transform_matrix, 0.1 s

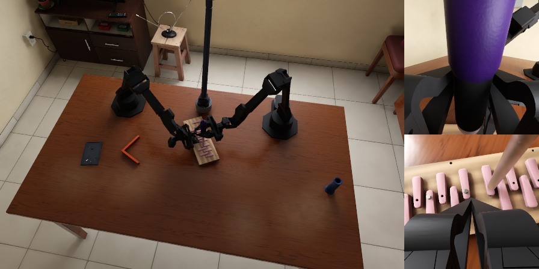R 279 13 29, -21 55 -81, 92 38 2, 0. L 310 22 176, 48 -88 1, -88 -48 0, 29. Camera 1114 200 1395, -54 -10 -83, -18 98 -1
right matrix: -0.320 0.924 -0.209 0.279 0.744 0.382 0.548 0.013 0.587 0.019 -0.810 0.029; gripper: 0.000
left matrix: -0.003 -0.879 0.477 0.310 0.015 -0.477 -0.879 0.022 1.000 0.005 0.014 0.176; gripper: 0.029

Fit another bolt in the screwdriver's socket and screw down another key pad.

right matrix: -0.319 0.924 -0.209 0.279 0.743 0.381 0.550 0.013 0.588 0.020 -0.808 0.029
left matrix: -0.004 -0.881 0.474 0.309 0.011 -0.474 -0.880 0.021 1.000 0.002 0.012 0.173; gripper: 0.019
